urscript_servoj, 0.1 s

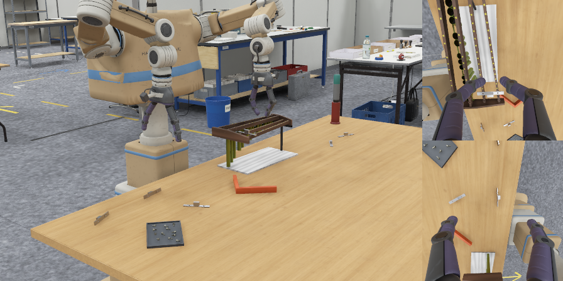R joints 123 36 -125 125 -64 18 -7, 303 -269 216, -10 0 -100, -100 -1 10, 126, tips 0 -74 146, 0 74 147. L joints 110 18 -112 102 -71 14 -12, 383 167 206, 0 0 -100, 100 -8 0, 26, tips 0 21 146, 0 -21 147. Torso joints 530. Base. Camera 1469 -1411 640, -62 74 -27, 77 64 -3
servoj([2.1451, 0.6336, -2.1861, 2.1876, -1.1204, 0.3070, -0.1145]) # right
rq_move(0) # right
set_thumb([0.000, -0.074, 0.146]) # right
set_index([0.000, 0.074, 0.147]) # right
servoj([1.9156, 0.3198, -1.9477, 1.7829, -1.2430, 0.2475, -0.2030]) # left
rq_move(203) # left
set_thumb([0.000, 0.021, 0.146]) # left
set_index([0.000, -0.021, 0.147]) # left
set_torso([0.530])
set_base([0.000, 0.000, 0.0000])

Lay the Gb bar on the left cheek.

servoj([2.1470, 0.6470, -2.1918, 2.1922, -1.1210, 0.3025, -0.1241]) # right
set_thumb([0.000, -0.074, 0.147]) # right
servoj([1.9167, 0.3083, -1.9441, 1.7805, -1.2459, 0.2497, -0.1947]) # left
set_thumb([0.000, 0.022, 0.147]) # left
set_base([0.012, 0.049, -0.0032])
